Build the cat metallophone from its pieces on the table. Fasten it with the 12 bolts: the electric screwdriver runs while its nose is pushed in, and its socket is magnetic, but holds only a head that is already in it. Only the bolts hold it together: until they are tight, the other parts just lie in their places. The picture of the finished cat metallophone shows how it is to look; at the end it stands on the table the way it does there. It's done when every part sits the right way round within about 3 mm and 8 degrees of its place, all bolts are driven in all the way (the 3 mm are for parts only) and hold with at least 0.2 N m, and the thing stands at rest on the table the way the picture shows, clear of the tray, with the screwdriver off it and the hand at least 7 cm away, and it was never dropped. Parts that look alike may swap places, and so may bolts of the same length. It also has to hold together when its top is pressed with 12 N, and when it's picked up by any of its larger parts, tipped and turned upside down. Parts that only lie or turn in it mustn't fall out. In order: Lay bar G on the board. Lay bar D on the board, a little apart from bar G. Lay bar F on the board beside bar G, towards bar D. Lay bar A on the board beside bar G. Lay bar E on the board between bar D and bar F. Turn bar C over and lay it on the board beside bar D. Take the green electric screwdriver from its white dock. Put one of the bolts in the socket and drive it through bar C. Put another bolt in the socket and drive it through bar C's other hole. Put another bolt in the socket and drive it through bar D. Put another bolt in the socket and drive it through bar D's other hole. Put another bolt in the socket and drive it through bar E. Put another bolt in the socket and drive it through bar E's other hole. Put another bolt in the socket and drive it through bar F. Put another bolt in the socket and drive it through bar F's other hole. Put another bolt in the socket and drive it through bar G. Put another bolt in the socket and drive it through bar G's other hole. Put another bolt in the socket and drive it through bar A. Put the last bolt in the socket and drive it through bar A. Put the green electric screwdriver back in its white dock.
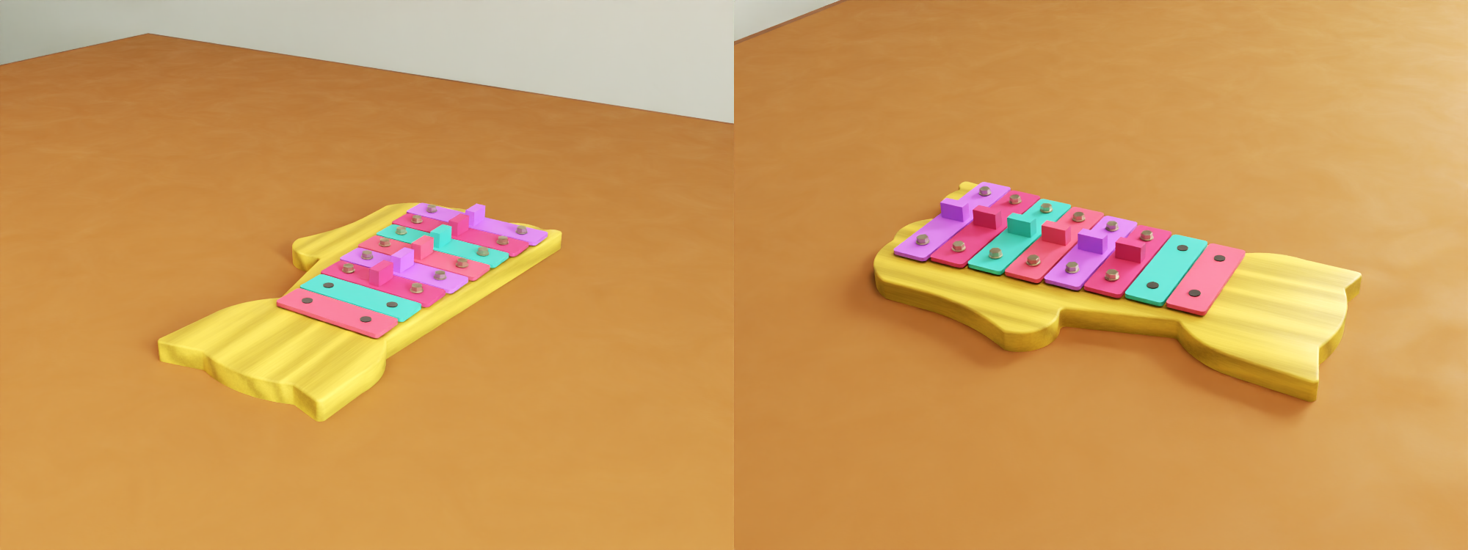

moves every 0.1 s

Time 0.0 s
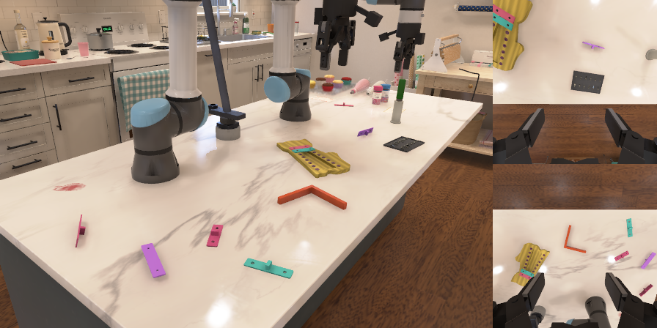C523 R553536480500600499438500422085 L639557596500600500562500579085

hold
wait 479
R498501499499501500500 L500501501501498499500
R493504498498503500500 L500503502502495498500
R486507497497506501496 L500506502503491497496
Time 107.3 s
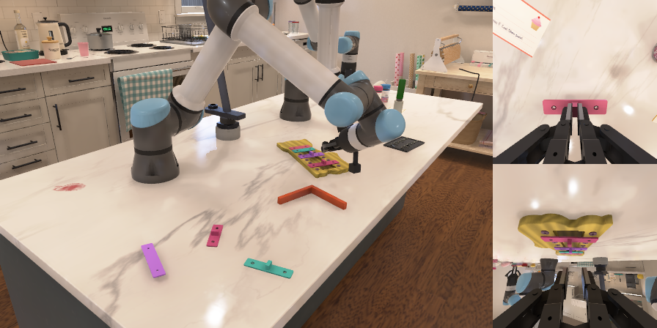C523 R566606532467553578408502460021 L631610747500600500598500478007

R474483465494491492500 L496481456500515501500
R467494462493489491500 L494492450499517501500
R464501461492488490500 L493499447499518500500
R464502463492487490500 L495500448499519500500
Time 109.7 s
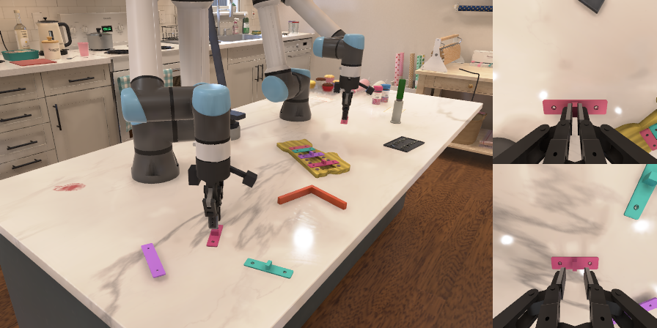C523 R484617442500600501490501400028 L599605620500600502472502404007

R500512500 L476501453499518501500
L475500454498518501500
L475500454498519501500
L475500455499519500500
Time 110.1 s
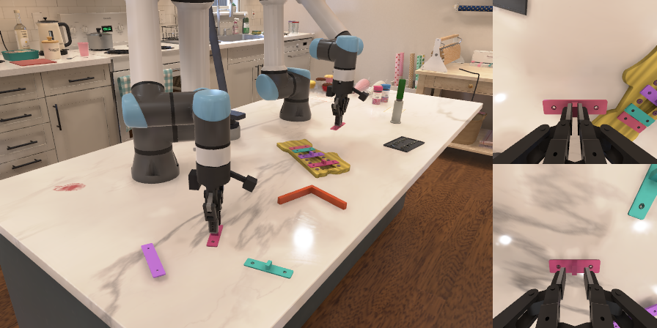C523 R484620442500600500490500400028 L587605597500600502443501418007

L474500456499518501500
L472500455499518501500
L472500455499518501500
L472500456499518501500
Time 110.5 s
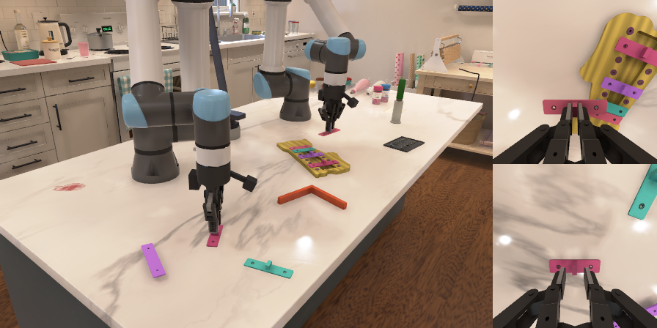C523 R484620442500600500490500400028 L577605580500600502425502434007

L471500455499519501500
L471500456499518501500
L474509460499516501500
L480522468498513501500
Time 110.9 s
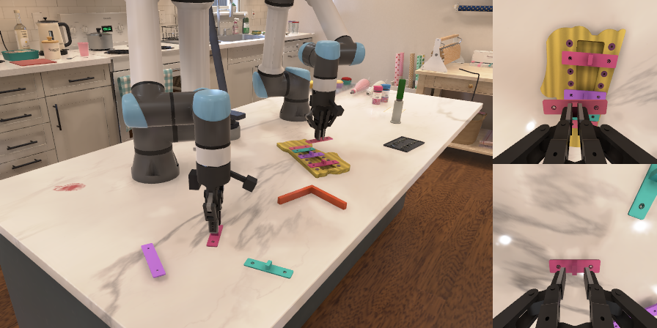C523 R484620442500600500490500400028 L563608560500600502409501458007

L487529479498508501500
L494528490499503500500
L499521496
L500514499
